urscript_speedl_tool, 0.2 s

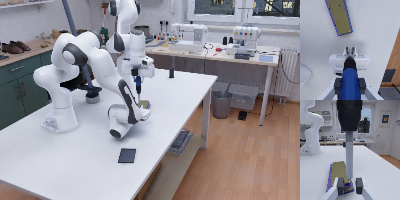R -85 731 1507, 42 -14 90, 91 1 -42, 20. L -81 567 1515, -1 100 -1, 90 1 -43, 28. Camera 1587, -1 42 91, 100 2 0

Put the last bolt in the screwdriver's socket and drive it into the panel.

speedl(in_tool([0.000, 0.000, 0.000, 0.00, 0.00, 0.00]), a=5) # right
rq_move(192) # right
speedl(in_tool([0.054, -0.010, 0.006, 0.00, 0.00, 0.00]), a=5) # left
rq_move(255) # left
